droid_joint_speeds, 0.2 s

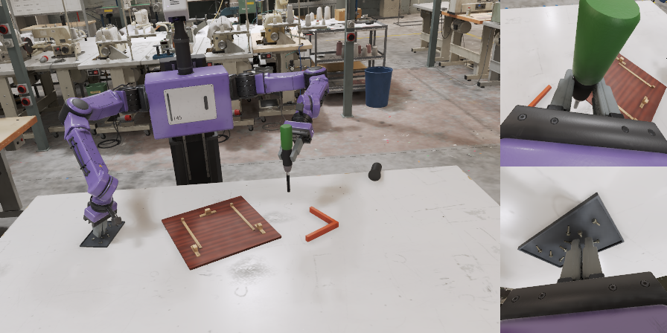R joints 104 37 44 70 77 98 -51, 543 -373 788, -27 -28 -92, 72 -69 0, 7. L joints 104 72 76 102 104 35 -31, 631 260 1002, 66 -56 -50, -64 -76 0, 31. Torso joints 676. Base. Camera 1825 -63 1562, -89 15 -43, 20 98 -7

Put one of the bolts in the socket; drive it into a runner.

[-0.04, -0.03, -0.01, -0.04, 0.00, 0.01, 0.00, 0.91, 0.00, 0.00, 0.00, 0.00, 0.00, 0.00, 0.00, 1.00, 0.000, 0.000, 0.000, 0.00]
